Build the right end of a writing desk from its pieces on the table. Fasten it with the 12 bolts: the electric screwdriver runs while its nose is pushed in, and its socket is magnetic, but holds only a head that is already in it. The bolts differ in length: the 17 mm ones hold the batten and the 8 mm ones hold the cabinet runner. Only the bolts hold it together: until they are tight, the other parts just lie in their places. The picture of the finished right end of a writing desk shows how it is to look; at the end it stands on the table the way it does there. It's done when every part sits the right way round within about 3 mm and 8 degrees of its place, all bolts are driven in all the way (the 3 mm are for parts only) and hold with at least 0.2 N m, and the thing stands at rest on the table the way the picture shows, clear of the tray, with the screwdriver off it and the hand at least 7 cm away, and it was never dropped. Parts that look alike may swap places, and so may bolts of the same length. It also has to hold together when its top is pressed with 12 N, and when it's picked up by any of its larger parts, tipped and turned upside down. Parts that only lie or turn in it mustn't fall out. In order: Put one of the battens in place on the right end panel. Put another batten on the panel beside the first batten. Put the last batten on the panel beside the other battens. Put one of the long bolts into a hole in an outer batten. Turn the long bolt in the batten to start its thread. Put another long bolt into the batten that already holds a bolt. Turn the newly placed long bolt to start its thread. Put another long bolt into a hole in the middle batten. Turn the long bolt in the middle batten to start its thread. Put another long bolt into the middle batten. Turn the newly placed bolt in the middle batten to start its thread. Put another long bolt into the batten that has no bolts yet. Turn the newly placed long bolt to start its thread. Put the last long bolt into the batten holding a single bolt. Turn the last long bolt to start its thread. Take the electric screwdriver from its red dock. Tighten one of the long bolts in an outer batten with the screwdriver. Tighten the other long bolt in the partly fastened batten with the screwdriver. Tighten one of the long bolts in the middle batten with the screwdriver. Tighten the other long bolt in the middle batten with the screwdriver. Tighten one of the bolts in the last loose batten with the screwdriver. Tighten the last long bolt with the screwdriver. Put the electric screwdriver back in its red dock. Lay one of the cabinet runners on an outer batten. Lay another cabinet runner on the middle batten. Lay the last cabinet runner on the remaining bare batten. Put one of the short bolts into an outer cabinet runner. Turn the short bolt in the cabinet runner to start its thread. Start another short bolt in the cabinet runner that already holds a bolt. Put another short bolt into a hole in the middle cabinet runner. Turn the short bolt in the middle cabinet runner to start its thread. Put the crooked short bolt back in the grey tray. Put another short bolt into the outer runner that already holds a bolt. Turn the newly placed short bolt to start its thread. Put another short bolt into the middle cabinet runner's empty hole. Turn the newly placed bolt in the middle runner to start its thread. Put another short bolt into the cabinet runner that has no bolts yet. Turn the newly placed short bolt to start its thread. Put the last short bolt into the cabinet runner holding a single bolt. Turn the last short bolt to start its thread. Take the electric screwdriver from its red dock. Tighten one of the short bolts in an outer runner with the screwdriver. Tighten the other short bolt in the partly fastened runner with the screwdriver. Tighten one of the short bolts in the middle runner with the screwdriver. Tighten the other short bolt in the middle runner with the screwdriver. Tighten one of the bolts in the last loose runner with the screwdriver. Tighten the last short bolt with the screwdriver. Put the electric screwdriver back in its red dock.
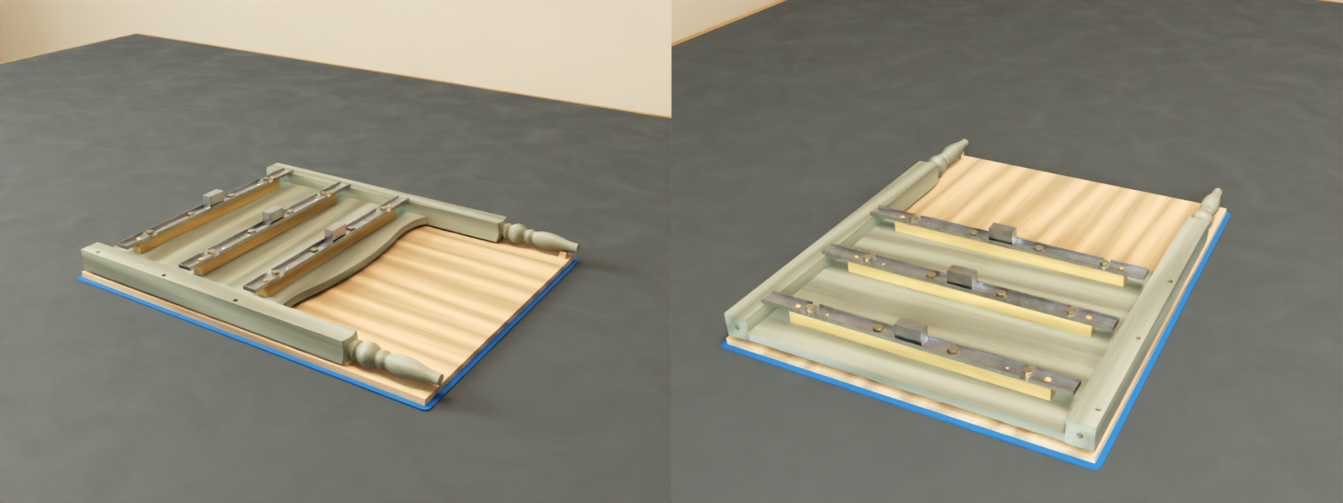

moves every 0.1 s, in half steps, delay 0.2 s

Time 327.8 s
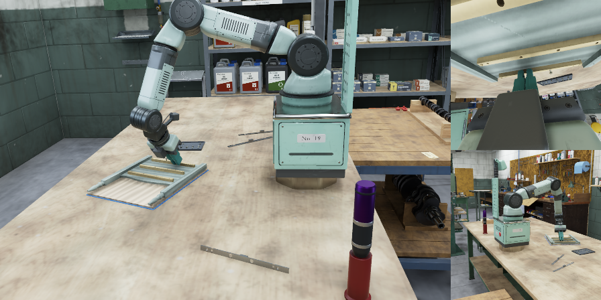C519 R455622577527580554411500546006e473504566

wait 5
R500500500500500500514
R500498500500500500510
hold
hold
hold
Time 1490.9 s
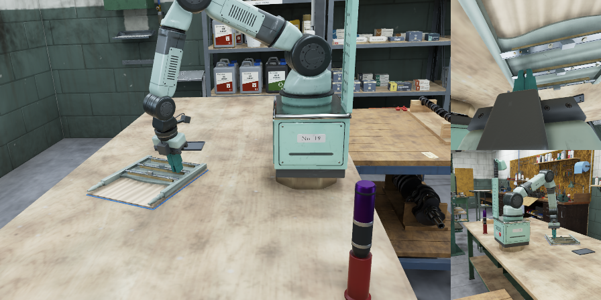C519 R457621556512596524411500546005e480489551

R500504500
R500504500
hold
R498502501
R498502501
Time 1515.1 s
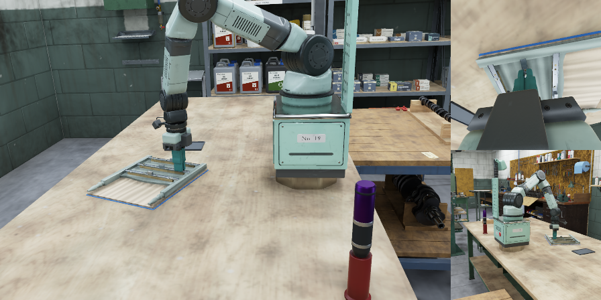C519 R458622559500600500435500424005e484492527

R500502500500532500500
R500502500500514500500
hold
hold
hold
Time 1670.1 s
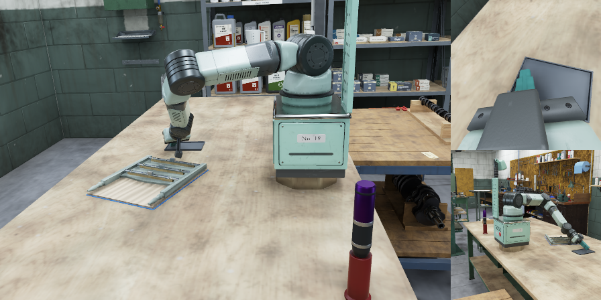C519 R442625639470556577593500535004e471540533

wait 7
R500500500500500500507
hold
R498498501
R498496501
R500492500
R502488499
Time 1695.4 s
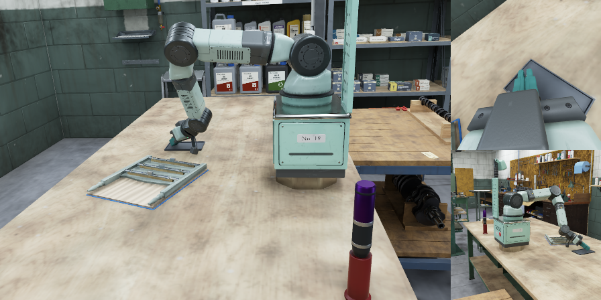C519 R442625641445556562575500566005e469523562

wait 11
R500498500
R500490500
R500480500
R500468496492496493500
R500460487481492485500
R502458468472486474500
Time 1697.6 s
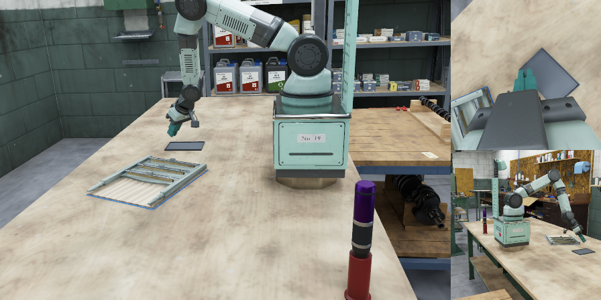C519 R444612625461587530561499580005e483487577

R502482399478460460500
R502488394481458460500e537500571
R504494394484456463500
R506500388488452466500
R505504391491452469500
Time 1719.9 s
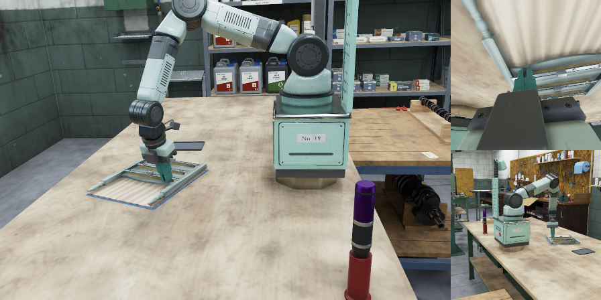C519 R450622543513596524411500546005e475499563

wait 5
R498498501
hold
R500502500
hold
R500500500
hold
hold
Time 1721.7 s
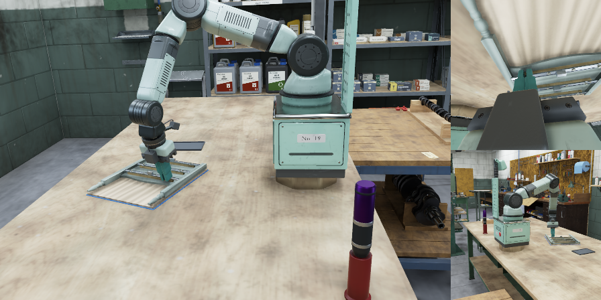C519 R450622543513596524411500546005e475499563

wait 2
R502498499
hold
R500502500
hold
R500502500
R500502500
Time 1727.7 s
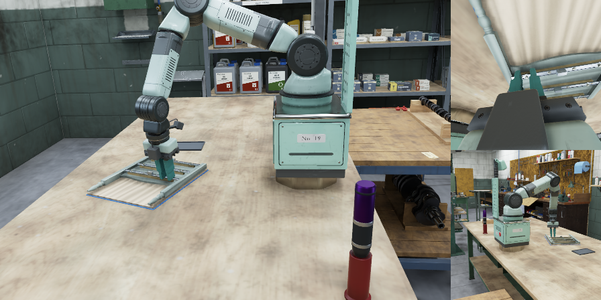C519 R451622544505599510411500545019e478494571

R503500505490442503500
R502502504496430502500
R502502504498428501500
R501502502500426500500
R500502500500430500500e500518527
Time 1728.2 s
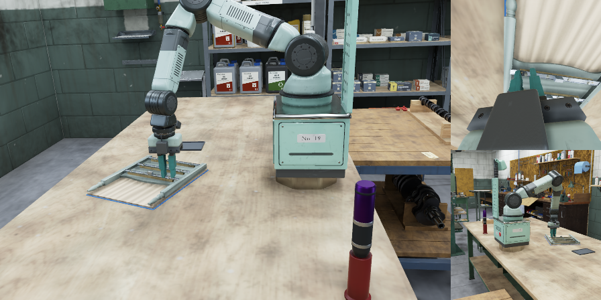C519 R451621545500600500400500498019e480495581

R500504500500442500500
R500502500500458500500
R499502498500476500500
hold
R500500500500498500500
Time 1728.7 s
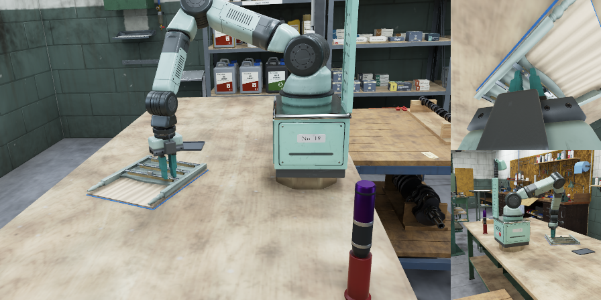C519 R451622545500600500415500448019e480498585

hold
hold
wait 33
R500498500
hold
hold
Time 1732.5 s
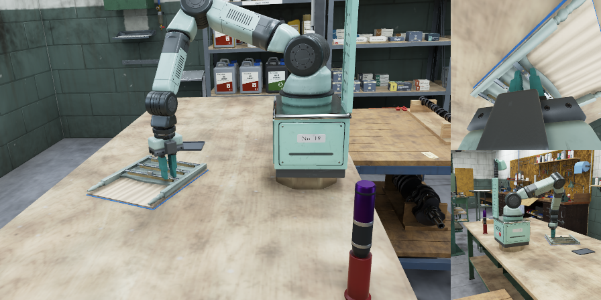C519 R451622545500600500416500446019e480498586

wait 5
R500500500500500500497
hold
hold
hold
R500500500500500500497
hold
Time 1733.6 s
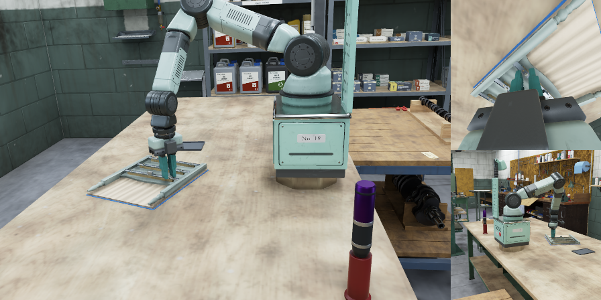C519 R451622545500600500416500446016e480498586

R500500500500500500497
hold
R500500500500500500497
hold
hold
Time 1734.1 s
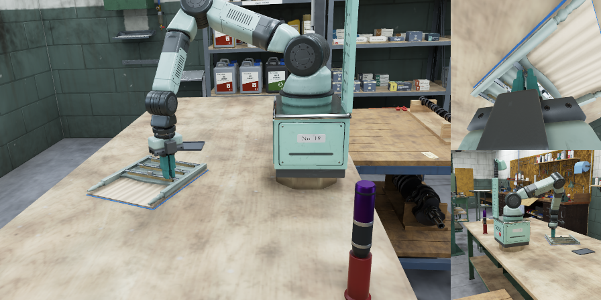C519 R451622545500600500416500446005e480498586

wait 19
R499500498500510500500
R499502498500528500500
R500504500500550500500
R500504500500572500500
R500502500500588500500
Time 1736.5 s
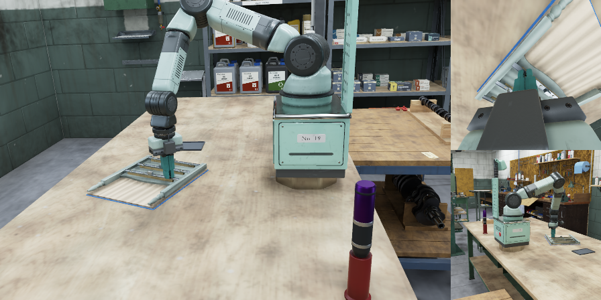C519 R451622545500600500407500464005e480497583

R500502500500596500500
R500502500500596500500
R500502500500596500500
R500502500500594500500
R500502500500596500500
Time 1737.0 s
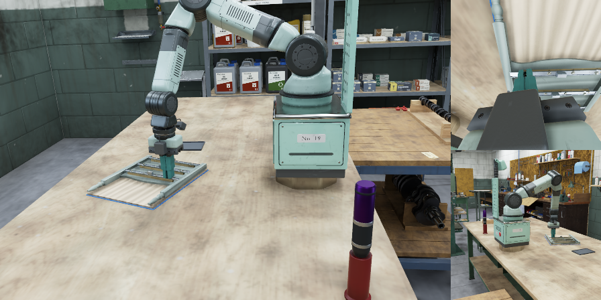C519 R451622545500600500412500547005e480492574

R500502500500594500500
R500502500500592500500
R500502500500584500500
R500502500500564500500
R500502500500540500500
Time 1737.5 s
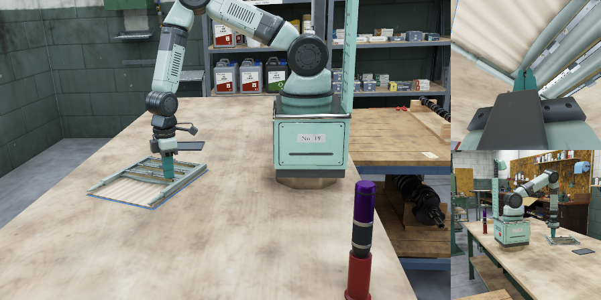C519 R451622545500600500483500599005e480489564

R500502500500518500500
hold
hold
hold
Re499498471
hold
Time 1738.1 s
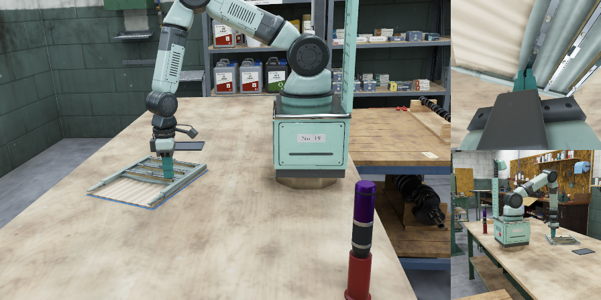C519 R451622545500600500496500600005e480489562

hold
hold
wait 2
R500502500500500500500
R500502500500512500500
R500502500500528500500
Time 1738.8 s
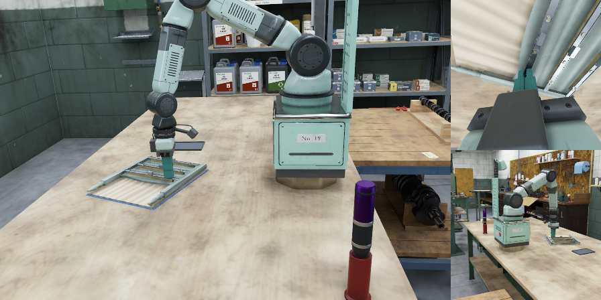C519 R451622545500600500497500600005e480488558

R500502500500552500500
R500502500500574500500
R500502500500586500500
R500502500500590500500
R500502500500590500500
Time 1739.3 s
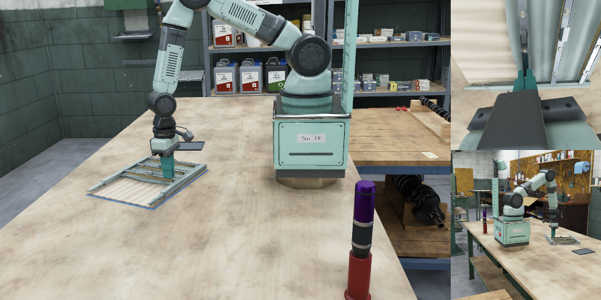C519 R451622545500600500548500588005e481487553

R500502500500590500500
R500502500500592500500
R500502500500592500500
R500502500500590500500
R500502500500590500500
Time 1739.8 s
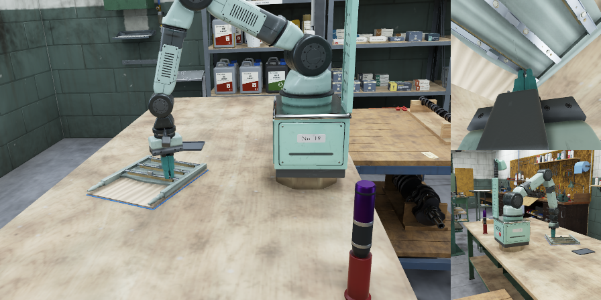C519 R451622545500600500598500520005e481487546

R500502500500592500500
R500502500500590500500
R500502500500592500500
R500502500502592499500
R500502500502592499500
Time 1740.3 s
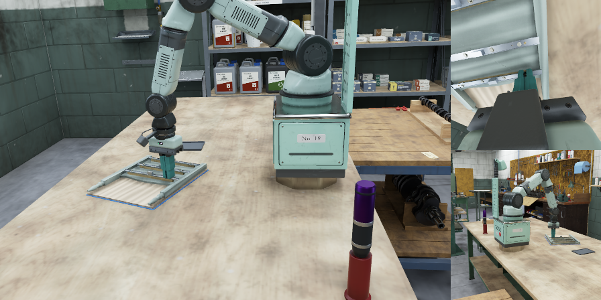C519 R451622545500600500579500439005e482488539

R500502500500590500500
R500502500501592502500
R500502500501590502500
R500502500500584500500
R500502500500564500500
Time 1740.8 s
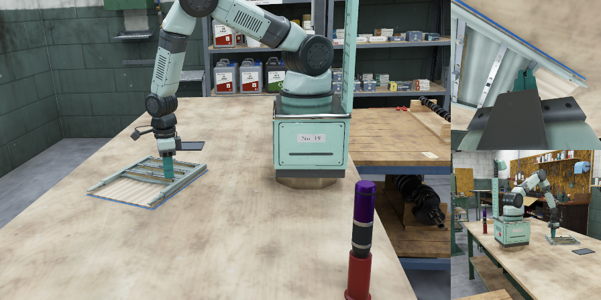C519 R451622545500600500506500400005e484490529

R500502500500542500500
R500502500500522500500
hold
hold
hold
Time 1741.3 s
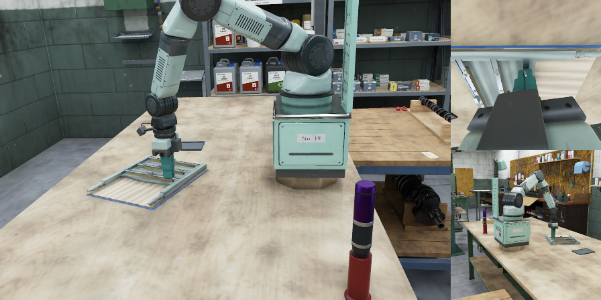C519 R451622545500600500471500404005e485492525

Re504512476
hold
hold
hold
hold
hold
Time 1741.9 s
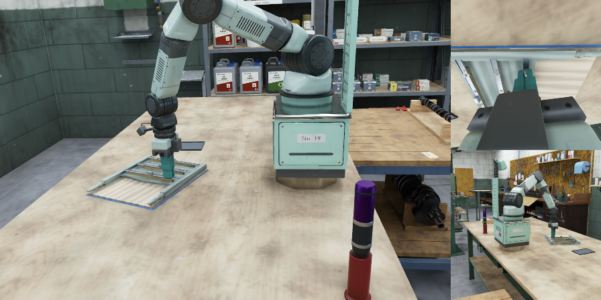C519 R451622545500600500471500404005e486493522

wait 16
R500502500500498500497
hold
hold
R498500501500500500504
hold
R498498501
hold
hold
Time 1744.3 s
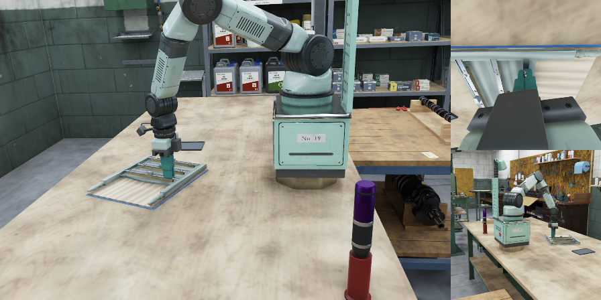C519 R451622545501600499471500404005e486493522

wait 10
R498498501501498502514
R498498501501498502509
hold
R498498501500500500500
hold
hold
hold
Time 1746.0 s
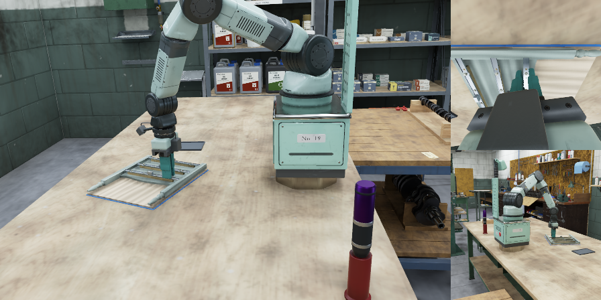C519 R451622545500600500471500404014e486493522

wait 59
R500496500
R499486498
R501474497
R502458499502492499500
R504442498502484499500
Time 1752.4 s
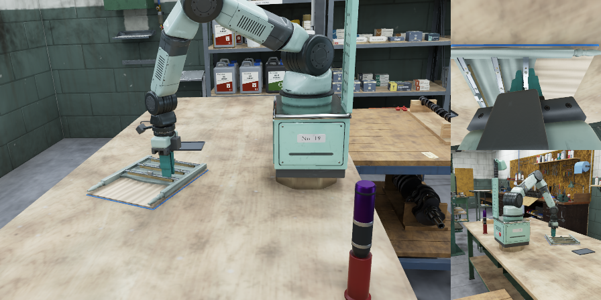C519 R451619545500600500472500404014e487491521

R505426488500476500500
R509416478500468500504
R516410463500460500500
R520414450500454500500
R526420439499450498500
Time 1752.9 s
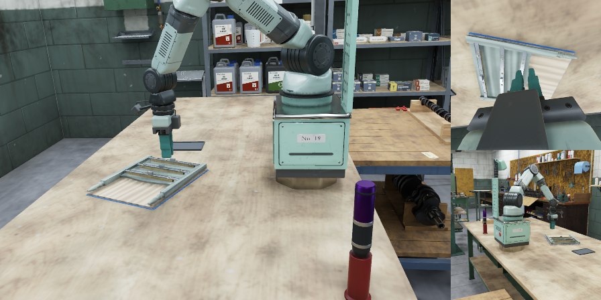C519 R453599540500600500496500400014e500476519

R529430432501448497503
R534440428502446499500
R538444422500444500504
R539450421500444500500
R541456420500446500504
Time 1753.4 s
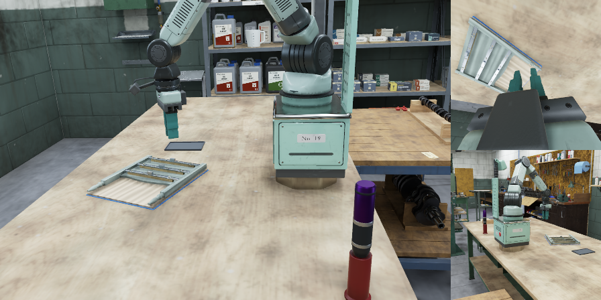C519 R462580522500600500544500410025e519463517

R545464418499446498500
R549468414499446498504
R548470412500446500500
R548470412500448500504
R551474413500448500500
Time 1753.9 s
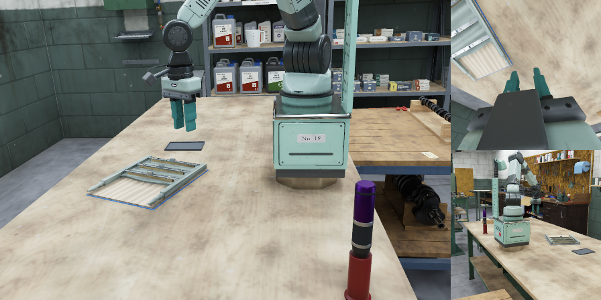C519 R475570499500600500583501444033e533456517

R552478415500448500504
R552482415499448498500
R555484416499450498504
R557486417500450500500e509500496
R560490417500448500503
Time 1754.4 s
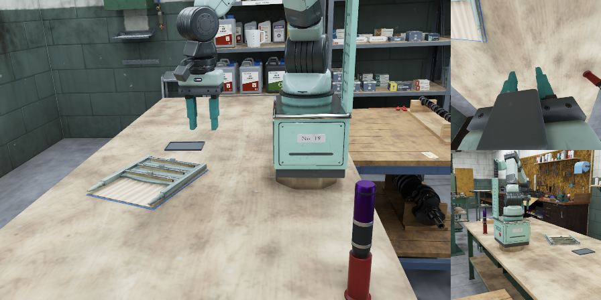C519 R489564476500600501599500489045e541455515

R563494418499448498500e500504491
R569498418499448498503
R564494418498450501500e502510481
R566494417500448500500
R565496424500448500500
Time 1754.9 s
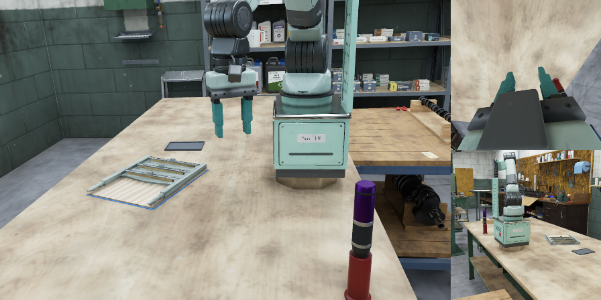C519 R507562455500600500593500536051e542457511

R569500427499448498503e500518473
R572500425499446498500
R571500426500448500500
R576502427498446501500
R577504429498444501500
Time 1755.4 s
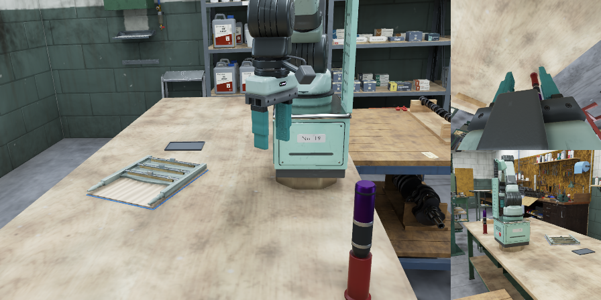C519 R525562435500600501565500576054e544462503

R576506432499444498500
R575506435499442498500
R570506439500442500500
R565506446500446500500
R551506458500452500500
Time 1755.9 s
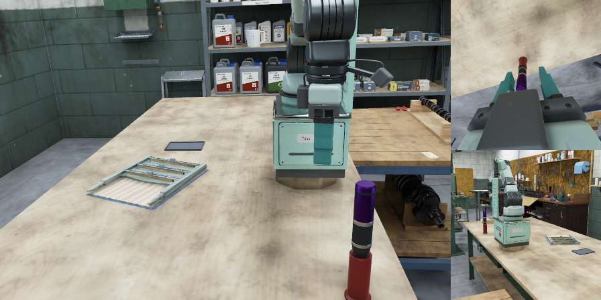C519 R548563415500600500511500599054e548471491

R542506468500456500500
R532506475499464498500
R523506484499470498500
R514504491500476500500
R505502496498484501500
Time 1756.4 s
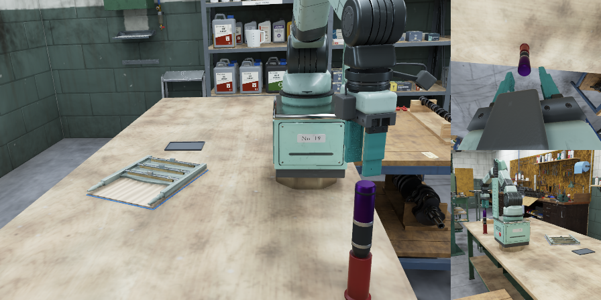C519 R557565409500600500478500598054e551478485

R502506499498490501500
R500508500500494500500
hold
hold
hold
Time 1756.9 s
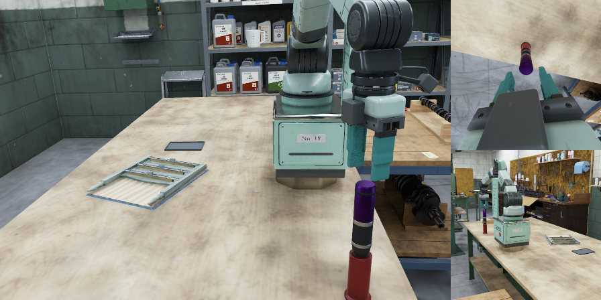C519 R557566408500600500469500595054e551479484

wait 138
R500504500500500500497
R500516500
R500532500500500500495
R499546503
R499554503
R499554503
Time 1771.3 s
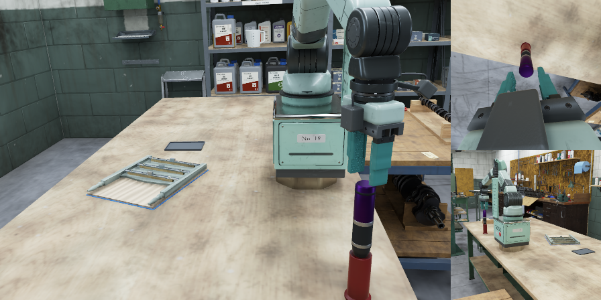C519 R557571408500600500469500595049e550481483

R500550500
R499538498
R500532500
R500524500
R499520498
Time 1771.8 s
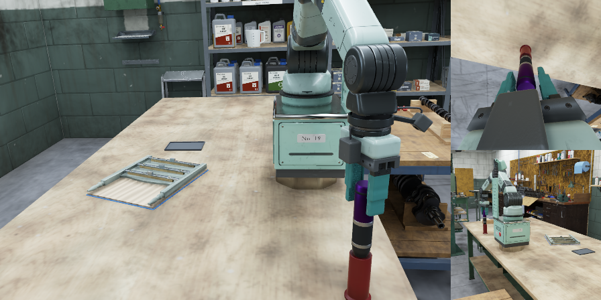C519 R557584408500600500469500595049e550486480

R500514500
R500510500
R500504500
hold
hold
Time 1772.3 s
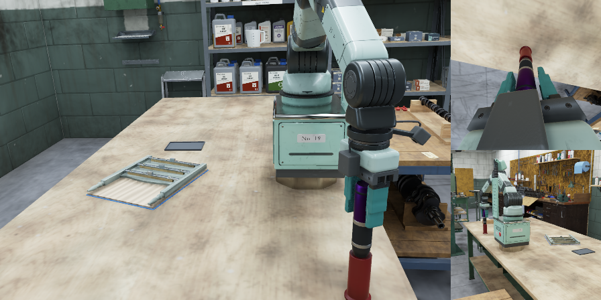C519 R557588408500600500469500595049e550488479

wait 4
R500500500500500500460
R500500500500500500460
R500500500500500500460
R500500500500500500461
hold
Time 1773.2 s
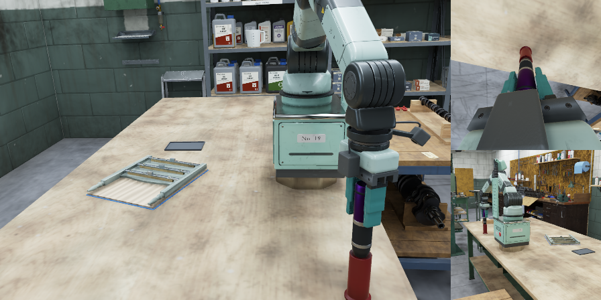C519 R557588408500600500469500595034e550488479

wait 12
R500492500
R500478500
R499458498
R501440497
R502426499
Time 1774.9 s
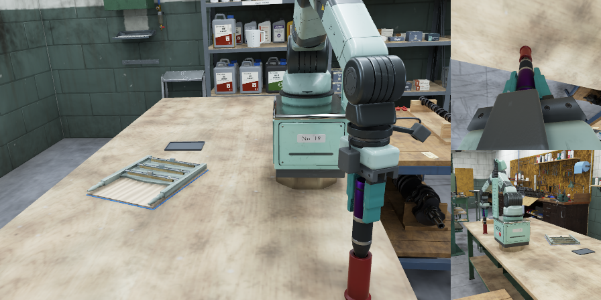C519 R557582408500600500469500595034e550486480

R500412500
R490410507500498500500
R476412519500492500500
R456434537500486500500
R433456555500486500500
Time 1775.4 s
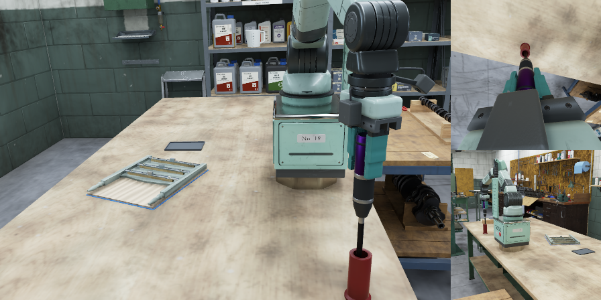C519 R555562410500600500467500594034e550476487

R421474565500486500500e454456556
R419480566500486500500
R423484566502486499500
R421486570502488499500
R423490571500490500500
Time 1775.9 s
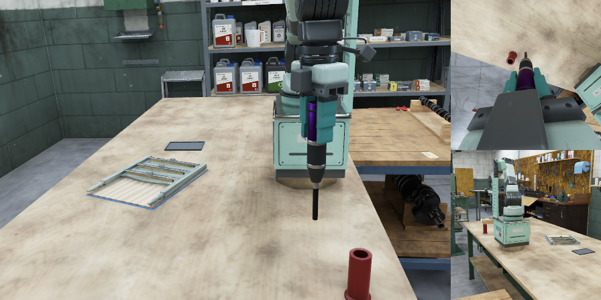C519 R535554426500600500454500589034e539464502

R426492572500490500500
R429494573501488502500
R431494573501488502500
R430492576500490500500
R429494579502490499500
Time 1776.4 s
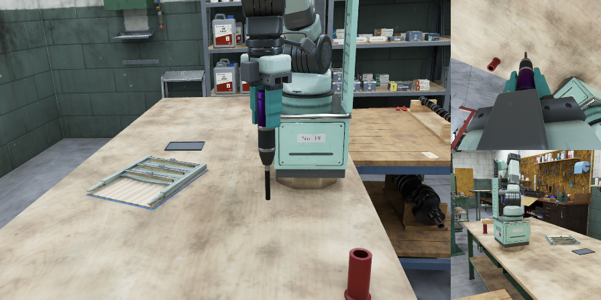C519 R515553445500600500445500583034e533457516

R432496580502488499500
R434496579500488500500
R437498580500490500500
R436500584501490502500
R440498583501490502500
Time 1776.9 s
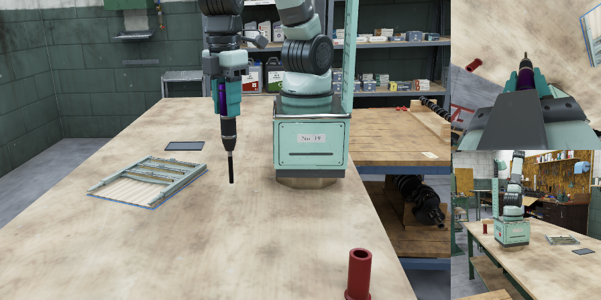C519 R495553469501600500436500577034e529452529

R439498585500490500500
R443500583500490500500
R444502585502488499500
R446502586502488499500
R448504590500490500500
